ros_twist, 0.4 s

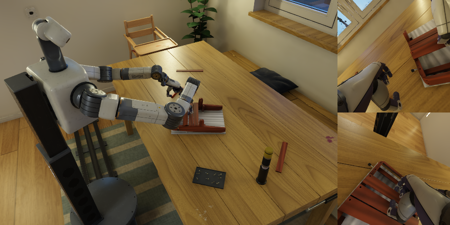R 587 -235 55, 24 -20 -95, -62 72 -31, 11, tips 16 29 106, 18 65 107, 7 45 63, -10 43 56, -22 42 51. L 680 -47 57, 0 0 -100, -86 50 0, 28, tips 16 -17 107, 16 -77 108, 6 -44 74, -10 -40 66, -22 -39 60. Base. Camera -243 -1063 1037, 50 60 -63, 73 -68 -7

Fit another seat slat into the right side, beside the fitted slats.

right_twist: {linear: {x: -0.001, y: 0.000, z: -0.003}, angular: {x: 0.00, y: 0.00, z: 0.00}}
right_gripper: {position: 0.000}
right_thumb: {thumb_x: -0.001, thumb_y: -0.009, thumb_z: 0.002}
right_index: {index_x: -0.001, index_y: 0.009, index_z: 0.003}
right_middle: {middle_x: 0.000, middle_y: 0.000, middle_z: 0.000}
right_ring: {ring_x: 0.000, ring_y: 0.000, ring_z: 0.000}
right_little: {little_x: 0.000, little_y: 0.000, little_z: 0.000}
left_twist: {linear: {x: 0.000, y: 0.000, z: 0.000}, angular: {x: 0.00, y: 0.00, z: 0.00}}
left_gripper: {position: 0.029}
left_thumb: {thumb_x: 0.000, thumb_y: 0.000, thumb_z: 0.000}
left_index: {index_x: 0.000, index_y: 0.000, index_z: 0.000}
left_middle: {middle_x: 0.000, middle_y: 0.000, middle_z: 0.000}
left_ring: {ring_x: 0.000, ring_y: 0.000, ring_z: 0.000}
left_little: {little_x: 0.000, little_y: 0.000, little_z: 0.000}
cmd_vel: {linear: {x: 0.000, y: 0.000}, angular: {z: 0.000}}
